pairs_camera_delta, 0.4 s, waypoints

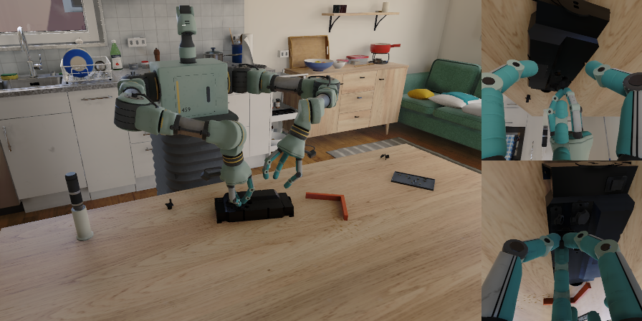R -3 126 1077, 12 83 54, 37 -54 75, 3, tips 0 -10 146, 9 5 145, -8 4 145. L 118 57 1119, -41 89 20, 76 45 -46, 65, tips 0 40 147, 35 -20 147, -35 -20 147. Base. Camera 625, -1 -91 -41

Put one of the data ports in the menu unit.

R: position x=-1 y=+2 z=-1 grip=-3 thumb thumb_x=+1 thumb_y=+8 thumb_z=-4 index index_x=-8 index_y=-8 index_z=-6 middle middle_x=+5 middle_y=-2 middle_z=-3 | L: position x=+0 y=+0 z=+0 rotation rx=+0.0 ry=-0.1 rz=+0.0 grip=-1 thumb thumb_x=+0 thumb_y=+0 thumb_z=+0 index index_x=+0 index_y=+0 index_z=+0 middle middle_x=+0 middle_y=+0 middle_z=+0 | base forward=+0 left=+0 turn_left=+0.0
